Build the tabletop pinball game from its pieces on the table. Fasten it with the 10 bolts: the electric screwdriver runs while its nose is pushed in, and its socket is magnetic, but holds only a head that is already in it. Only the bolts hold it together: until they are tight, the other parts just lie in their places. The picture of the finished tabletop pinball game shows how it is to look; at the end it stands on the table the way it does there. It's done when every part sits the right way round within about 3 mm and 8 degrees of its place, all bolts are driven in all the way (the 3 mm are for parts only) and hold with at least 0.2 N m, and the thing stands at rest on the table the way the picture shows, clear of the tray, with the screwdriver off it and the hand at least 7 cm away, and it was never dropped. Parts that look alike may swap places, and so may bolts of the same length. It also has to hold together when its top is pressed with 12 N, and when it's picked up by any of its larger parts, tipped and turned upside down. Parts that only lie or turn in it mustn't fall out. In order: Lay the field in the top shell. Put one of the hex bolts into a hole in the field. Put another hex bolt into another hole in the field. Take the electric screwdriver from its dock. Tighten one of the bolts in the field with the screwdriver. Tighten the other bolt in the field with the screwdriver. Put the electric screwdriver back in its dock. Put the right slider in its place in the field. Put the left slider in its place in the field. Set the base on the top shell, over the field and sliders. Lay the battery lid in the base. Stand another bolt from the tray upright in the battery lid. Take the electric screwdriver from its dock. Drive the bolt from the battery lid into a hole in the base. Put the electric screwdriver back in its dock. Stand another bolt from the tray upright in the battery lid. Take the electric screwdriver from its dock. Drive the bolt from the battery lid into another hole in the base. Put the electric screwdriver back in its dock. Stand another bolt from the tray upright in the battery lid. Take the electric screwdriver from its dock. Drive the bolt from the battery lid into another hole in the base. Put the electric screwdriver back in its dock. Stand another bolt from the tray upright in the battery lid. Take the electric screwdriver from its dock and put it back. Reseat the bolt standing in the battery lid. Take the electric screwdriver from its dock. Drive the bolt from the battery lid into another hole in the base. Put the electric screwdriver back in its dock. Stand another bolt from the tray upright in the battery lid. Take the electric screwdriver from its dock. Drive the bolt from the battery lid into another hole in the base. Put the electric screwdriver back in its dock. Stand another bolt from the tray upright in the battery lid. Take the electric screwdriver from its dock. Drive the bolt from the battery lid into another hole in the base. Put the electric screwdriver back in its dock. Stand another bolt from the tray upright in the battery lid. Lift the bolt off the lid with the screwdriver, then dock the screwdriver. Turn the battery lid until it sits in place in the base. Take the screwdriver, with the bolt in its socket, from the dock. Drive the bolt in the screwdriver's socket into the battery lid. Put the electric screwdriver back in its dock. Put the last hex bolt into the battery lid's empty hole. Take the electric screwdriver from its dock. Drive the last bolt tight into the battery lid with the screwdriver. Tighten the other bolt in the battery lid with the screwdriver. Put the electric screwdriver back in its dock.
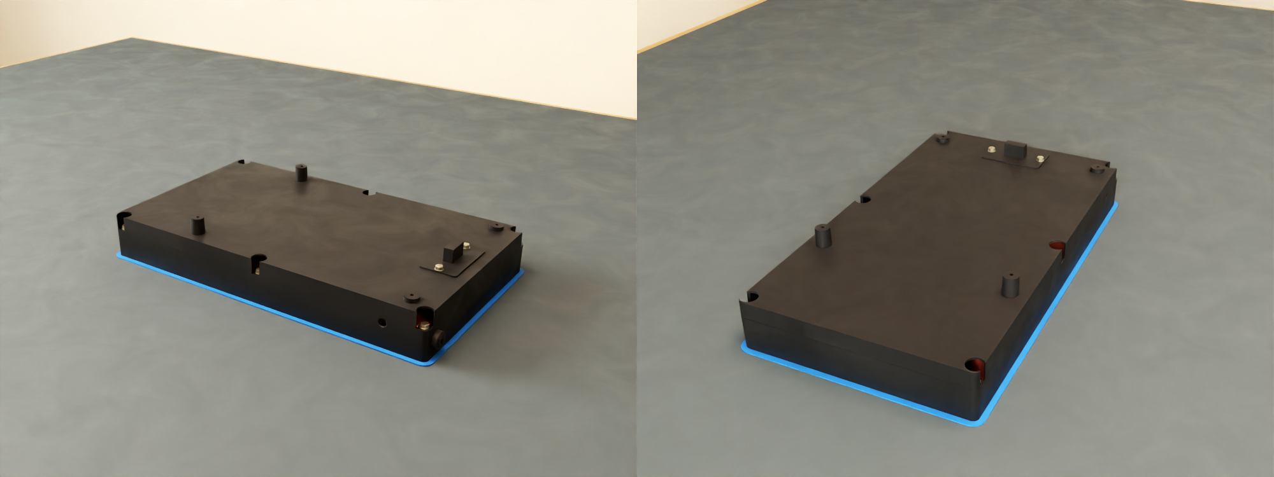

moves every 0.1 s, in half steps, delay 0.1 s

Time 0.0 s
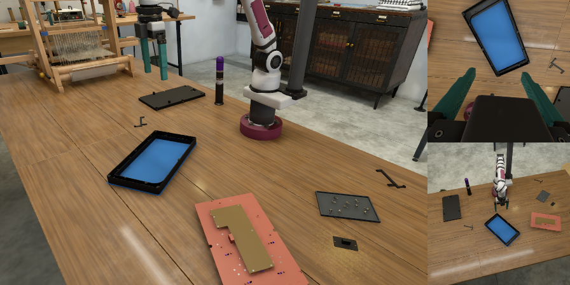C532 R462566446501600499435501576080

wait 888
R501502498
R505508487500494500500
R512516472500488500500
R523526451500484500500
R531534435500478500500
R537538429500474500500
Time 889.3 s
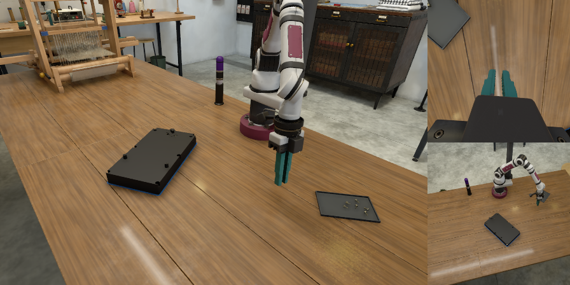C532 R551621388503600492416498445011

R600520484500460496500
R600522489502460496500
R603518492501460498500
R600516497501460498500
R595522499502462496500
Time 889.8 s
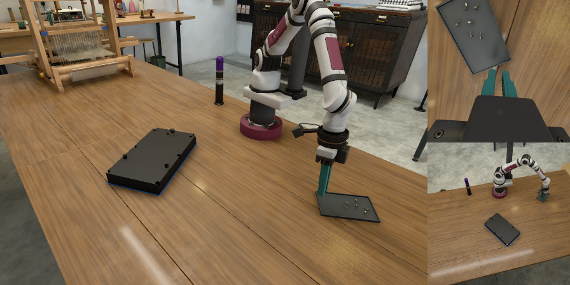C532 R578626385506600496442500419011

R578528497500470496500
R546534499499484497500
R519532498499494497500
R505518498
hold
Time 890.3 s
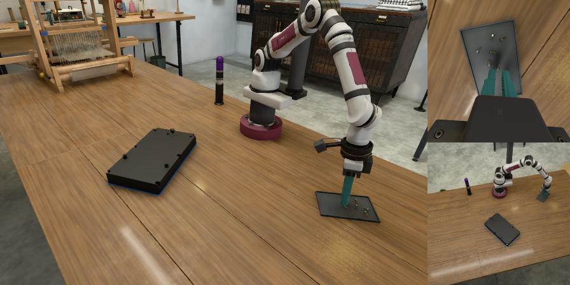C532 R592633384508600498457501410011

hold
hold
hold
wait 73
R500504500
R499514502500498500500
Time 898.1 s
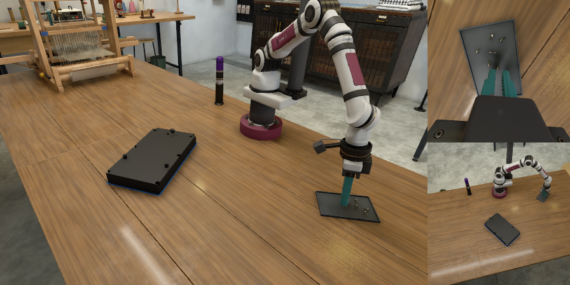C532 R592633384509600497457501410011

R498522504500496500500
R499522502
R500516500
hold
hold
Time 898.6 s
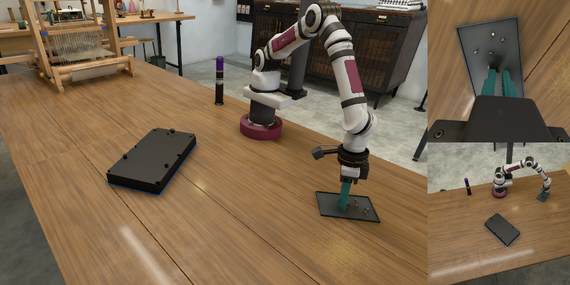C532 R592638384509600497459501409011

hold
R500502500500500500489
hold
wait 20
R500498500
R497484501
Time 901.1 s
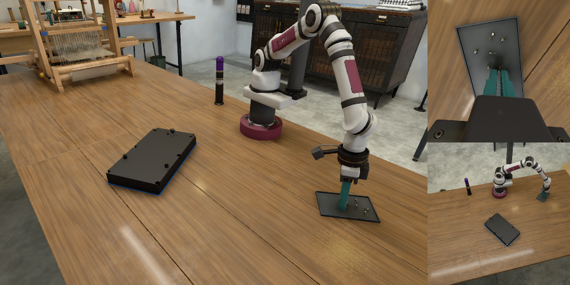C532 R592638384509600497459501409006

R485470499500502504500
R452468498503506513500
R421474500504508518500
R401480505505512521500
R393486511506512523500
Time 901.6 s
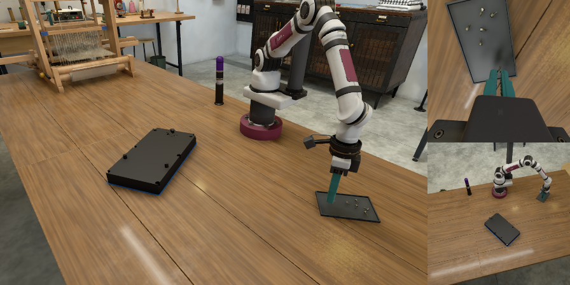C532 R580631384500600499455499411006

R391488516507512526500
R390490522509512527500
R391488527511512526500
R393486533512514524500
R394486536512514524500
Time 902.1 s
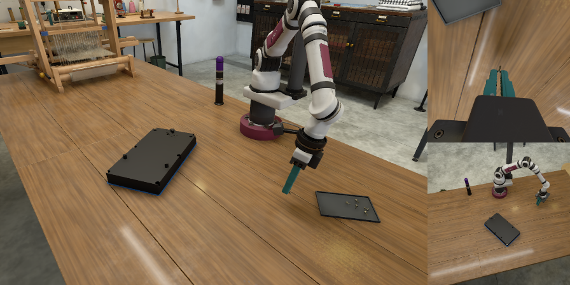C532 R550627390479598507446495416006

R396488536513512522500
R399488543516512522500
R401488548516512522500
R406486553518512523500
R407484558519512521500
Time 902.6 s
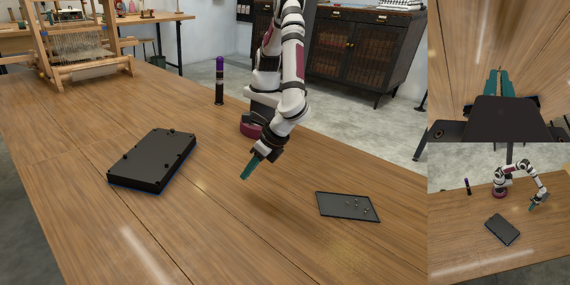C532 R523624402464590523437494422006

R409484563519514519500
R413486568520514517500
R417488570522512518500
R419490571523512516500
R421490574524512515500
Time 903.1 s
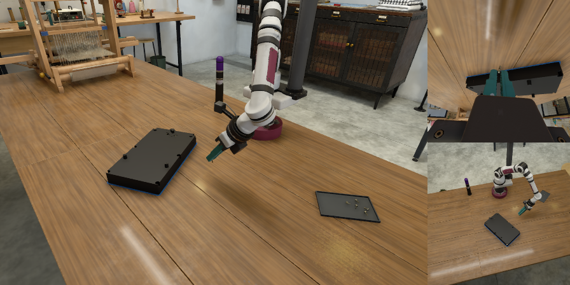C532 R499620420455578543429498430006

R424488578525514513500
R431490582525514513500
R437492584526512511500
R439492588527512509500
R442492592529514508500
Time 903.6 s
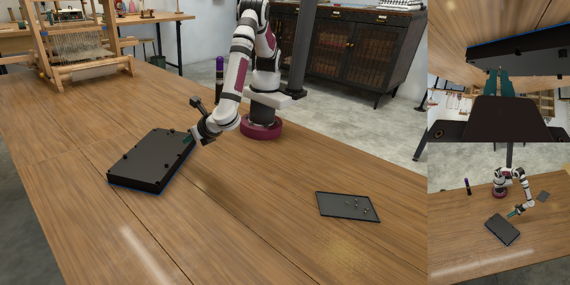C532 R480618442455562564421505440006

R446492592530514507500
R453496588527512505500
R461506581523512503500
R473518565520510501500
R487530534513504502500
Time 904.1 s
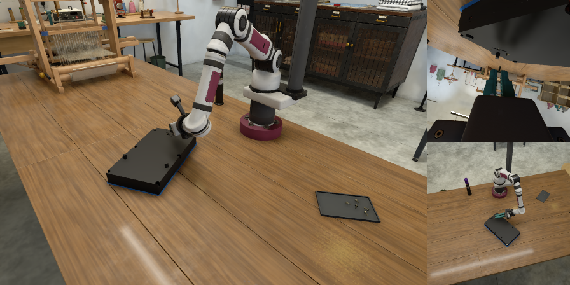C532 R467617465463543582413515453006

R497532510
R500518500
hold
hold
hold
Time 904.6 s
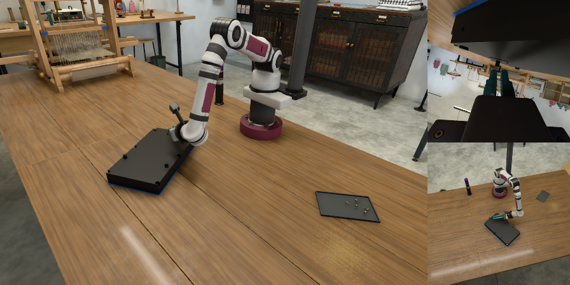C532 R466622468463540584413516454006

hold
hold
R500502500
hold
R500500500
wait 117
R504504502
R505508503
R505508503
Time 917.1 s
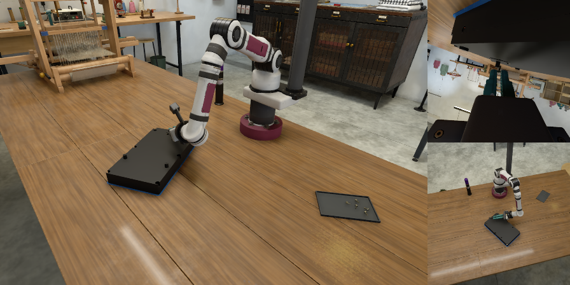C532 R467623468463540584413516454006

R504508502
R502506501
R500504500
hold
R498502499
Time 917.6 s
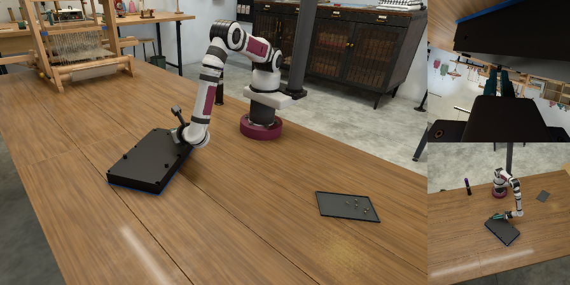C532 R468625468463540584413516454006

R501500498
R503500499
hold
R501502503
R499502502
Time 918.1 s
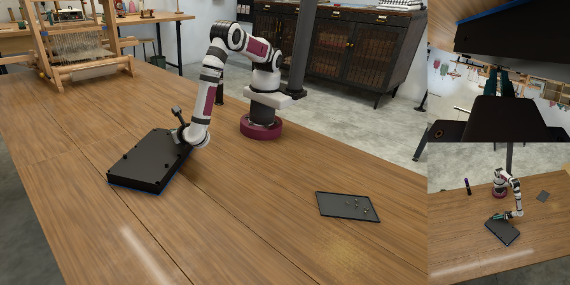C532 R468625468463540584413516454006

R497500501
R498498499
R499500497
hold
R502502501
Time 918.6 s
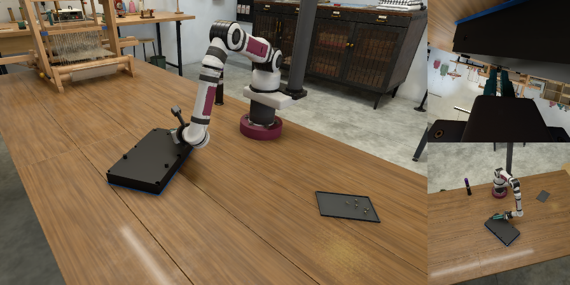C532 R467625468463540584413516454006

hold
hold
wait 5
R497500501
hold
R497500501
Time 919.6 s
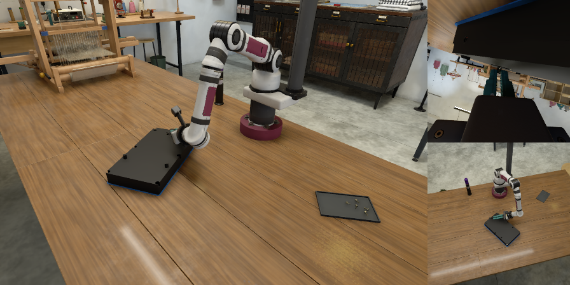C532 R467625468463540584413516454006

R500500500500500500514
R500500500500500500504
hold
hold
hold
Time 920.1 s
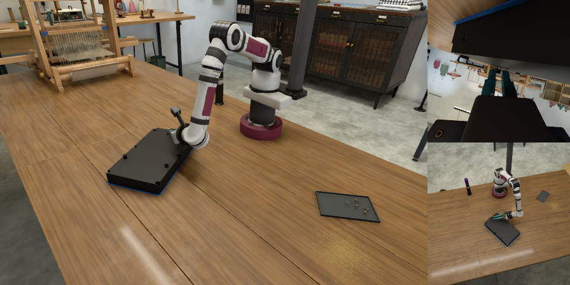C532 R467625469463540584413516454010

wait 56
R503494490
R507484481
R508460484498502499500
R507436495497506501540
R518436527490524506540
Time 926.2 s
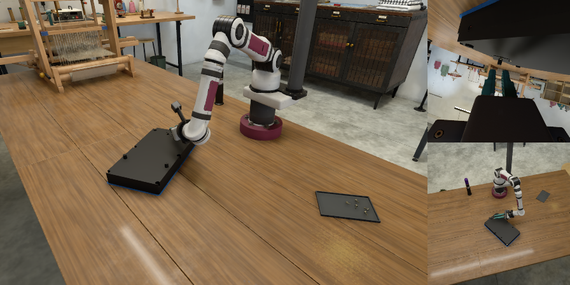C532 R469619466464541584412516454010

R533446562480548512540
R543454578477560515535
R546460577476562517500
R545464575477562519500
R542468571478564520500
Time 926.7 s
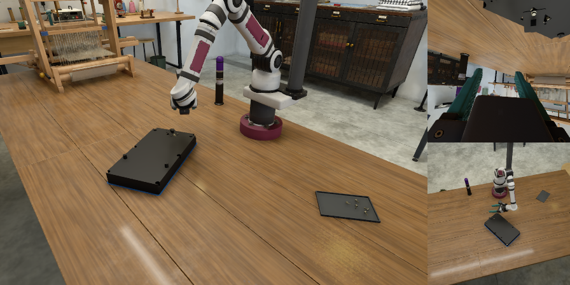C532 R478605483496556583400498496056

R542474571478564520500
R540480570480562521500
R539480569482562522500
R538480567483564525500
R540482563486562527500
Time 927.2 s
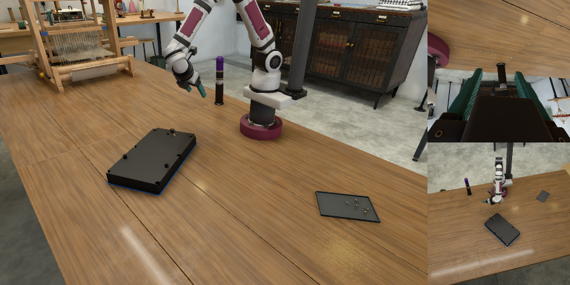C532 R490599502526574562417484554056

R541484561486562527500
R539486560488562528500
R540486559490562529500
R538486558492560529500
R535486559494560529500
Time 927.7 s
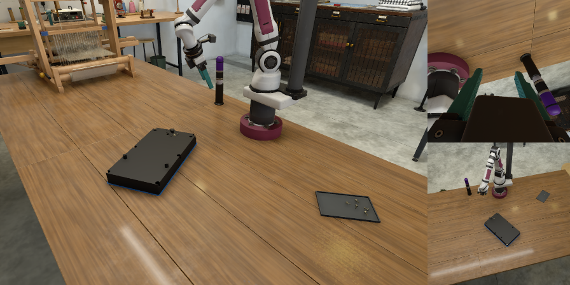C532 R501595519532589533466478592056

R532486559496562529500
R532486561496562529500
R531488563499562529500
R528490564501562530500
R528492564502560530500
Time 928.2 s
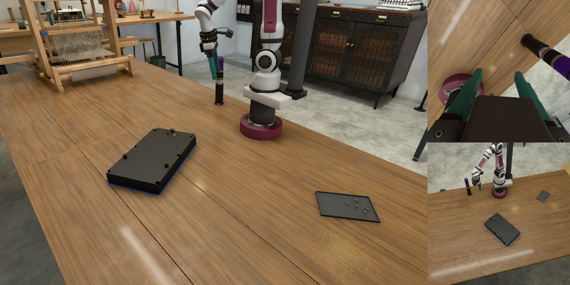C532 R510592535517598513528483594056

R528492564505560530500
R527490566508562529500
R524488571508562529500
R517494572509556527500
R509506570509548522500
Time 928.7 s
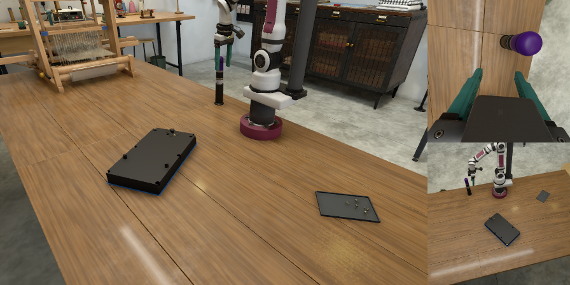C532 R517590552495599512577496563056

R495526563509532514500
R484544553
R483548538
R488546528502500501500
R490540520
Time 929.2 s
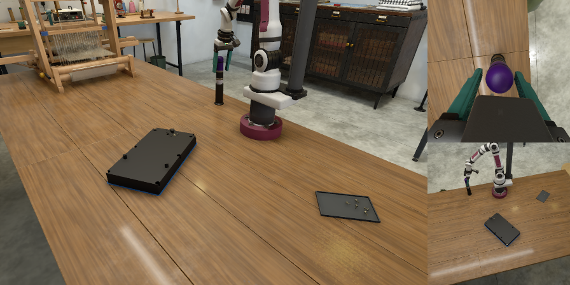C532 R515599566490598517588501548056

R492534516
R495520509
R498506504500500500460
R499500502500500500460
R500500500502500501460
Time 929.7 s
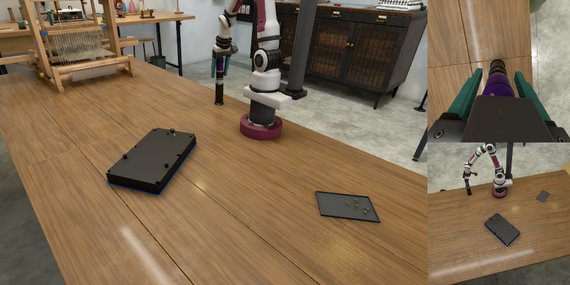C532 R513605568489598517588501548056

hold
R500500500500500500460
hold
hold
hold
hold
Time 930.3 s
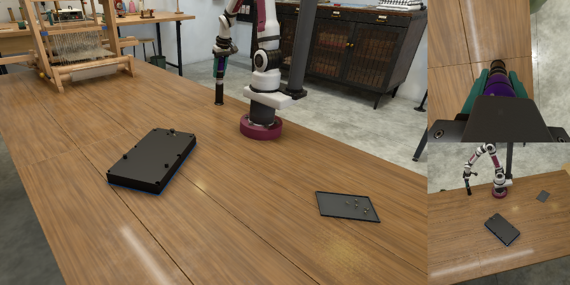C532 R513605568489598518588502548034

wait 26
R502494501
R502478501
R501456498
R497434496
R496422498
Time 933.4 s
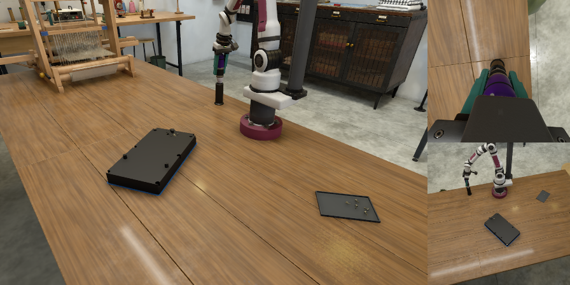C532 R513600568489598518588501548034

R498420499
R501422498
R500428500
R497436496500498500500
R488446489500490500500
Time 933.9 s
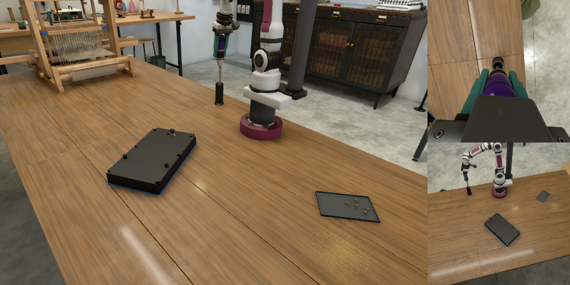C532 R513579567489598518588501548034

R471460474500474500500
R448484453500454500500
R434500435499440502500
R434506423497436501500
R436510418497436501500
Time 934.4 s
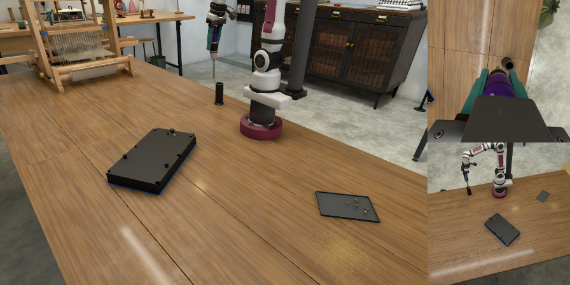C532 R503572558485598514569500573034

R439514417499436502500
R443514414499436502500
R443510414496436503500
R445510414497438501500
R448512413497438501500
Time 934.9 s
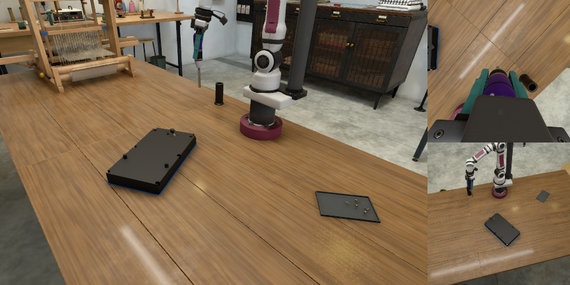C532 R486575536480598503516500599034

R453512408497436501500
R459510405496438503500
R466510404496438503500
R474510401497438501500
R481510401497438501500
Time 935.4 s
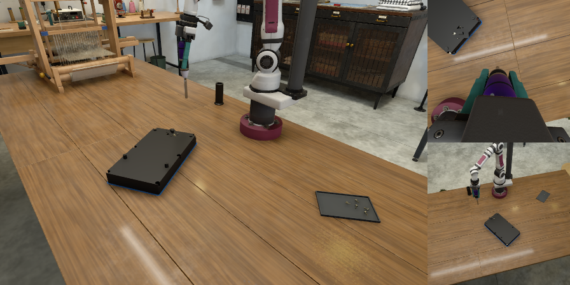C532 R473579511482598491459500591034

R482510399497438501500
R485512398497438501500
R490516396497438501500
R494516398497440501500
R497512404497442501500
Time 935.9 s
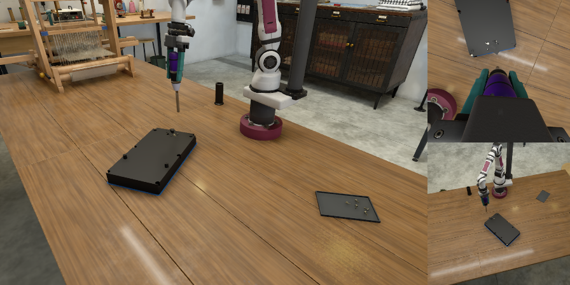C532 R469583483490598483416501554034

R500512421496452500500
R500520453496472500500
R500522478497488501500
hold
R499500497500498500500
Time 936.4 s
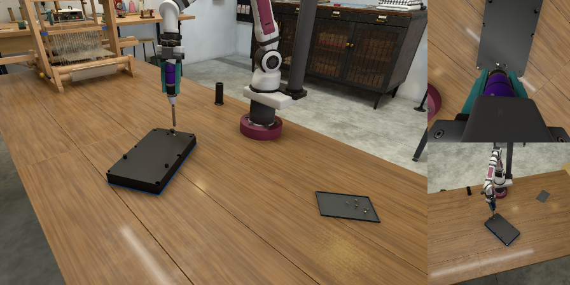C532 R468588466497598479402501521034

hold
hold
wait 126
R499500502
R497512501
R496524500497500501500
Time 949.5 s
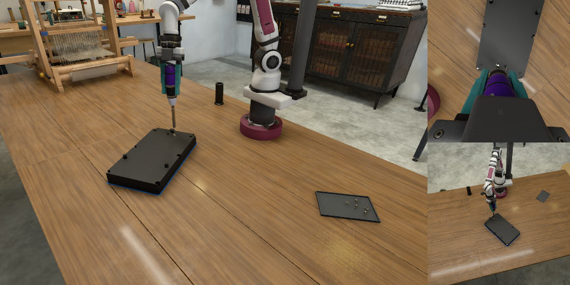C532 R468588466497598479402501520034

R497528501
R501522503
R502514501
R500506500
R500502500
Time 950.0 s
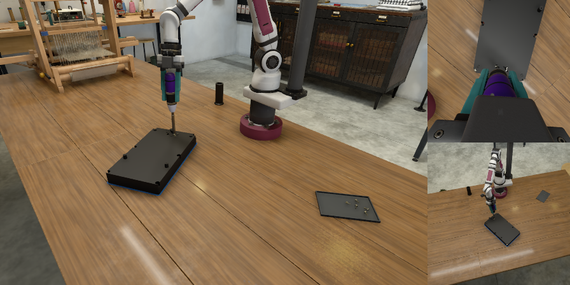C532 R467595466496597478402501520034

R499502502
hold
R500502500500500500500
hold
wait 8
R500502500500496500500
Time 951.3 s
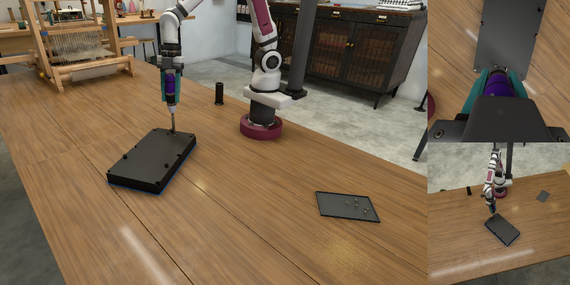C532 R467595466497597478402501520034

R503500499500476500500
R506500496500456500500
R506500496500448500500
R504500497500454500500
R498500499500492500500
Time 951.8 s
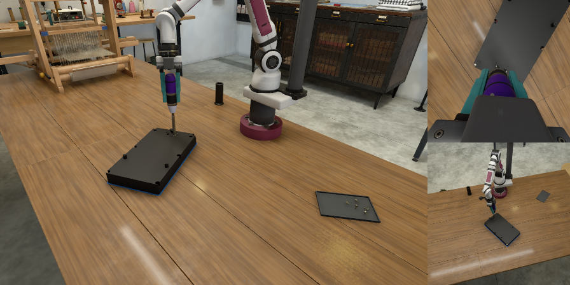C532 R468595465504597478401501489034

R496500500500532500500
R497500501500552500500
R497498501500556500500
R495496502500554500500
R495496502500554500500
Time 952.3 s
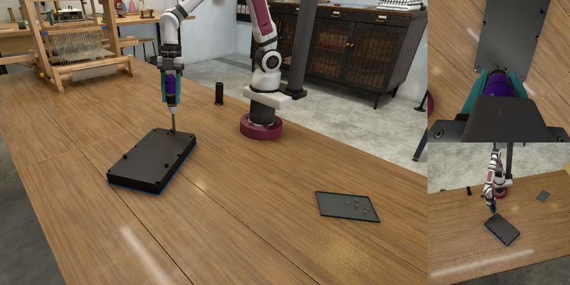C532 R467596466496597478403501522034

R497498501500554500500
R497498501500546500500
R500500500500508500500
R501498498499468502500
R504496497500450500500
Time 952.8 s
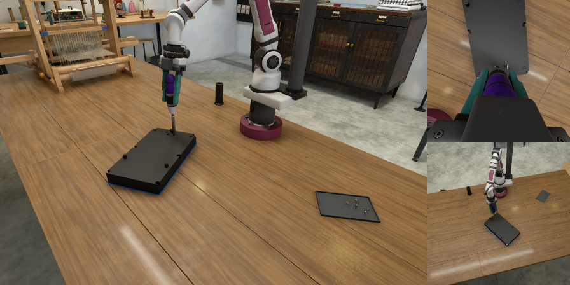C532 R467596466490597480412501548034

R504498500500450500500
R503498499500468500500
hold
hold
R502500501500500500500
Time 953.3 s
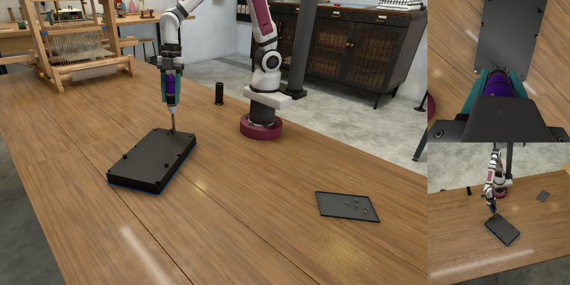C532 R467596465497597477402501521034

hold
R500498500
hold
hold
hold
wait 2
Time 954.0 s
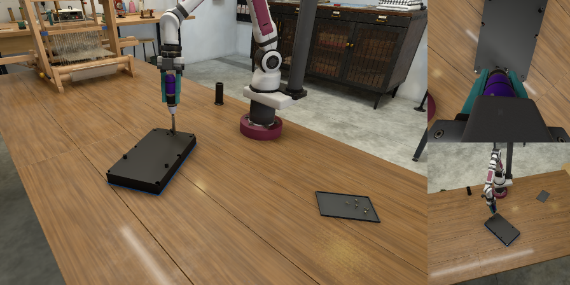C532 R468596465497597477402501521034

hold
hold
R499492502
R499486502
R501480503
R501476503
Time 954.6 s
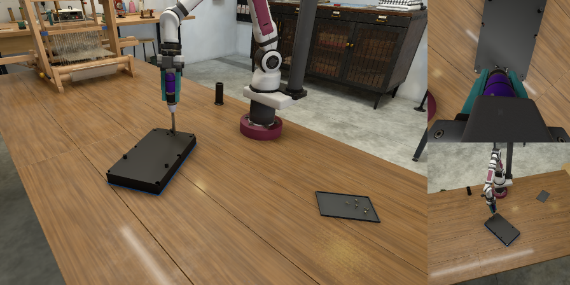C532 R468594466497597477402502521034

R501474503
R500472504
R500480504
hold
hold
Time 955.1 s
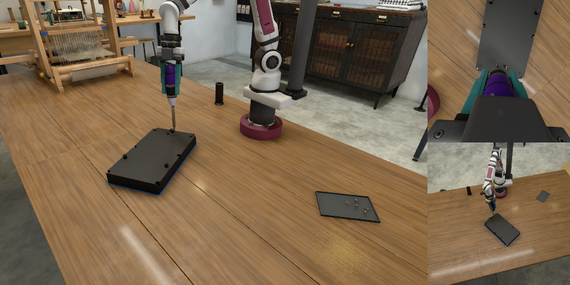C532 R468588467497597477402502521034

hold
hold
hold
hold
hold
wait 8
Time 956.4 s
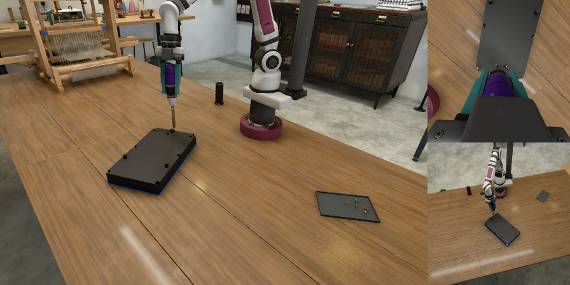C532 R468588467497597477402501521034

hold
hold
hold
hold
hold
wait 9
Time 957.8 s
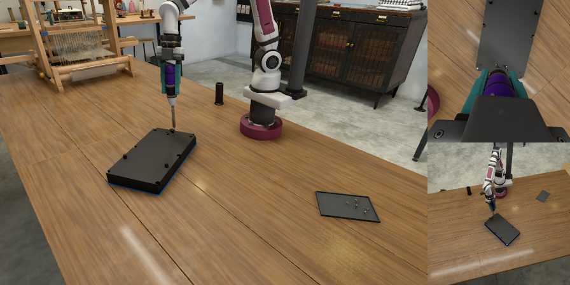C532 R468588467497597477402501521034

hold
hold
hold
hold
hold
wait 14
